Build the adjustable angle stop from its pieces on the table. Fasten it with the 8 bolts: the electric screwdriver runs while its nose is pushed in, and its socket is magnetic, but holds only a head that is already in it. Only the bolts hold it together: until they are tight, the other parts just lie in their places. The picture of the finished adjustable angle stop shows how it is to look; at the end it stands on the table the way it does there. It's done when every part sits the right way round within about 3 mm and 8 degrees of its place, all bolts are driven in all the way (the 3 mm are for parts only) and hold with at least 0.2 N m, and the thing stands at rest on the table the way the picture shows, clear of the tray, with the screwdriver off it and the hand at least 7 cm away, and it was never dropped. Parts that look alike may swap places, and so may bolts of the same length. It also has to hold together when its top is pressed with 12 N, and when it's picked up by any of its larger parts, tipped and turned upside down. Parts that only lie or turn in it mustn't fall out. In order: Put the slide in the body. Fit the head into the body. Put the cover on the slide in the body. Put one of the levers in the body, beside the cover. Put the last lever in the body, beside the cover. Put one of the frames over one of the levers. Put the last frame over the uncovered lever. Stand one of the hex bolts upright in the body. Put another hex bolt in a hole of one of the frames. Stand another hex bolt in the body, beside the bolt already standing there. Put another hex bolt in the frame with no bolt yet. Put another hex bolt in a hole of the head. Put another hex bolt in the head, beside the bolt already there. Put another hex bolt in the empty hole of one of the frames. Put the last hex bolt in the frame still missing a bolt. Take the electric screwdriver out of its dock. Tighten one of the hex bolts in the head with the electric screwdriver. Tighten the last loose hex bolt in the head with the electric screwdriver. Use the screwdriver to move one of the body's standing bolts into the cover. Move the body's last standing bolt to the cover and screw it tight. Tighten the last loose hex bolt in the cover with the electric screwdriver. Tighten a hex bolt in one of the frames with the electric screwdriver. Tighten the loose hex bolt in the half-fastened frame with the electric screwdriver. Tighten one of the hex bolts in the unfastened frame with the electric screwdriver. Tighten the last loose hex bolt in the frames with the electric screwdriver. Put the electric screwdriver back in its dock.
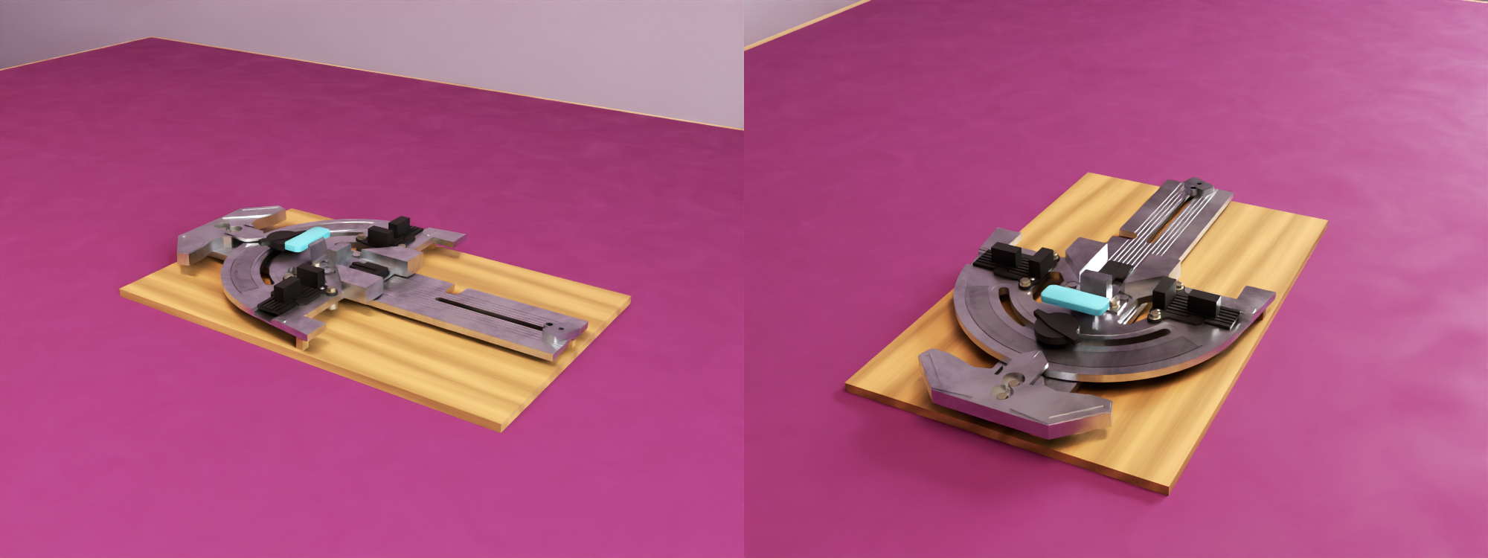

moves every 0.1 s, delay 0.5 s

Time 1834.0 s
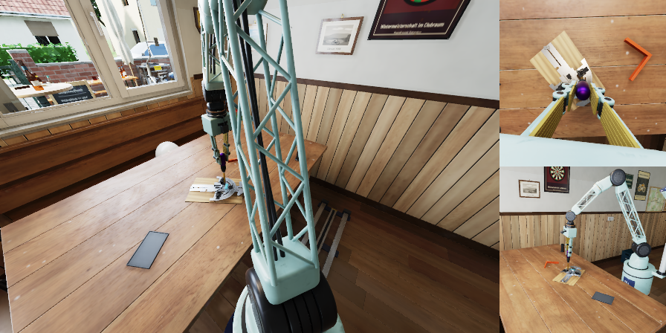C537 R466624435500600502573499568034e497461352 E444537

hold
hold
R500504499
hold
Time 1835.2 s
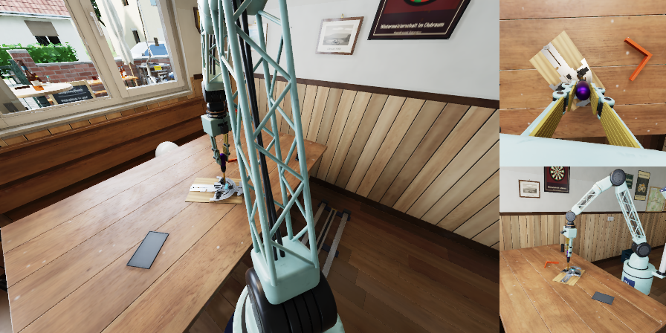C537 R466625435500600502573499568034e496461352 E444537

hold
hold
R500504500
hold
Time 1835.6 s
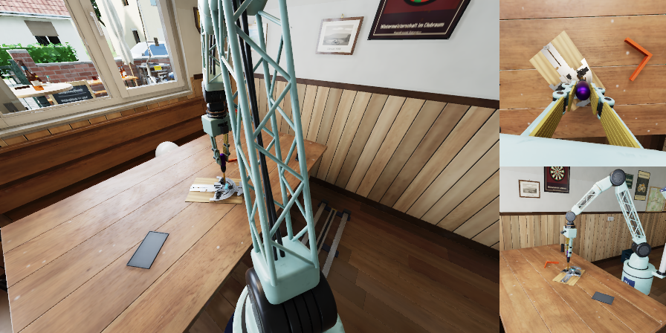C537 R466625435500600502573499568034e496461353 E444537

R500505500
hold
hold
hold
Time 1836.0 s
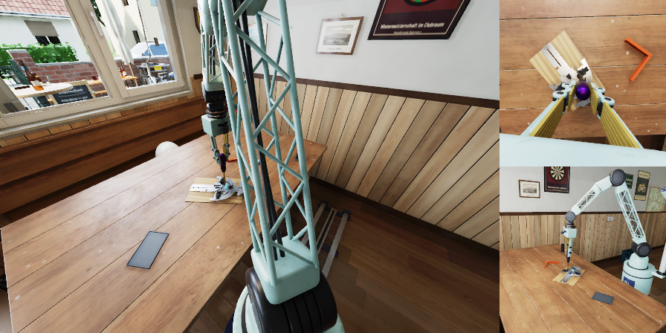C537 R466625436500600502573499568034e496461353 E444537

hold
hold
hold
hold
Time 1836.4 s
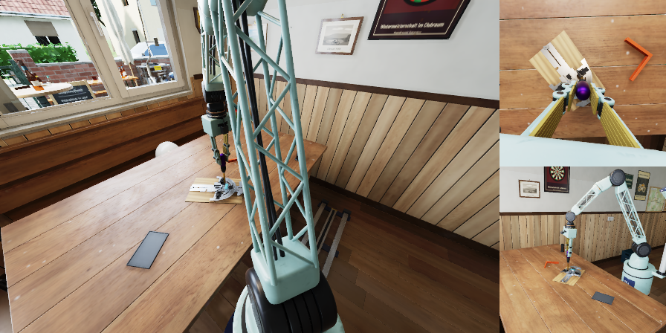C537 R466625436500600501573499568034e496461353 E444537

hold
hold
hold
hold
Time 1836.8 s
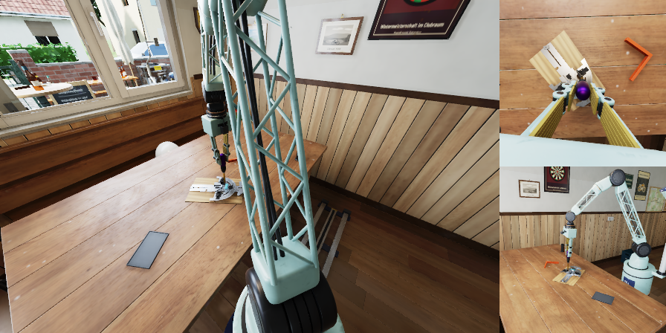C537 R466625436500600501573499568034e496461353 E444537

hold
hold
hold
hold
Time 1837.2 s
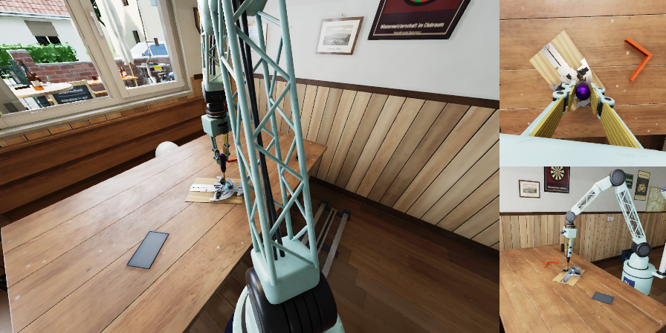C537 R466625436500600501573499568034e496461353 E444537

hold
hold
hold
hold
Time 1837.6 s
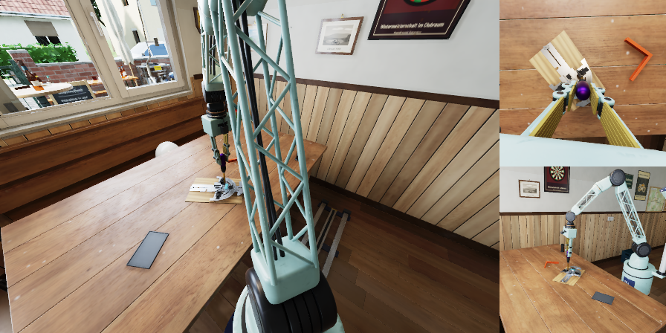C537 R466625436500600501573499568034e496461353 E444537

hold
hold
hold
hold
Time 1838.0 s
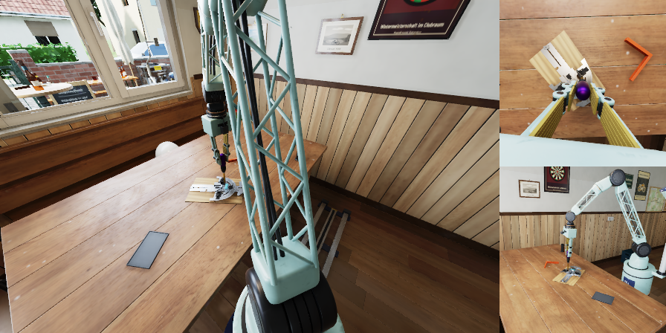C537 R466625436500600501573499568034e496461353 E444537

hold
hold
hold
hold
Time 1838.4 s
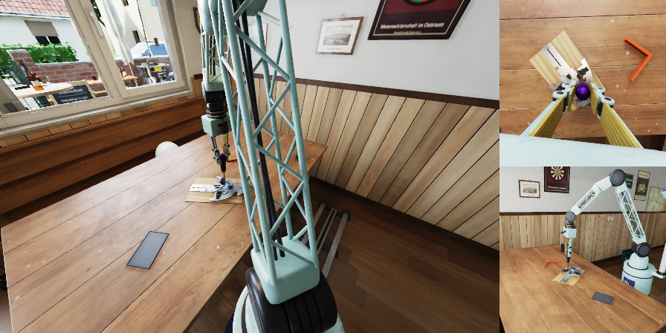C537 R466625436500600501573499568034e496461353 E444537

hold
hold
hold
hold
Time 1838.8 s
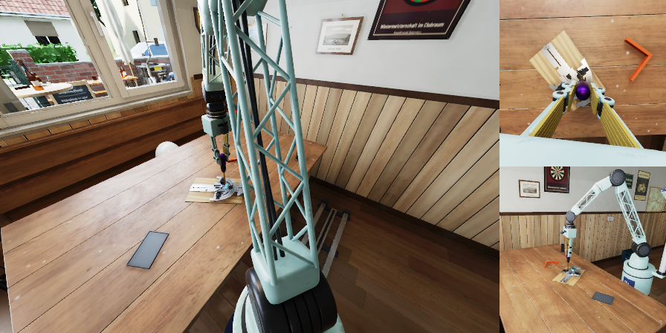C537 R466625436500600501573499568034e496461353 E444537

hold
hold
hold
hold
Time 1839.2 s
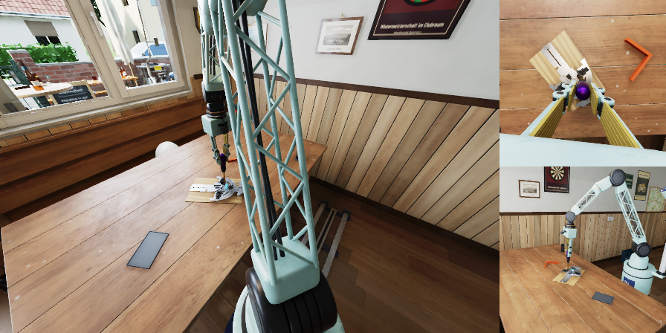C537 R466625436500600501573499568034e496461353 E444537

hold
hold
hold
hold
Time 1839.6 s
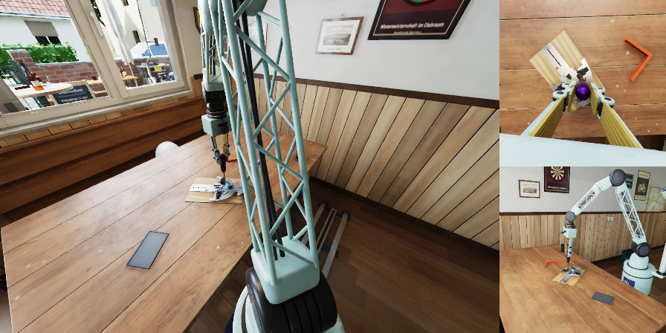C537 R466625436500600501573499568034e496461353 E444537

hold
hold
hold
hold
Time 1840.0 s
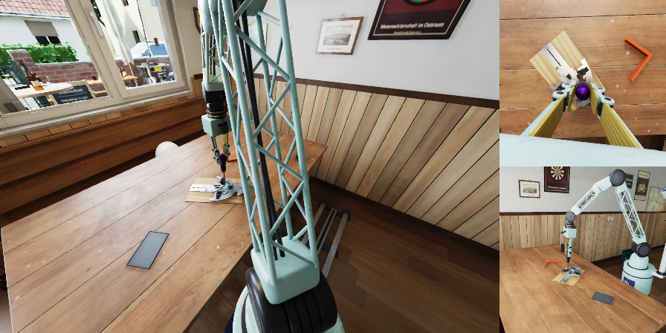C537 R466625436500600501573499568034e496461353 E444537

hold
hold
hold
hold
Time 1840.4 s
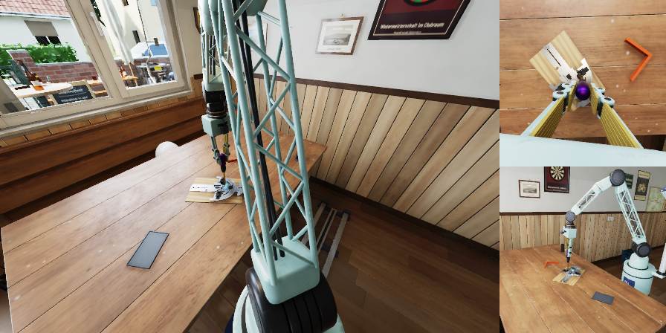C537 R466625436500600501573499568034e496461353 E444537

hold
hold
hold
hold
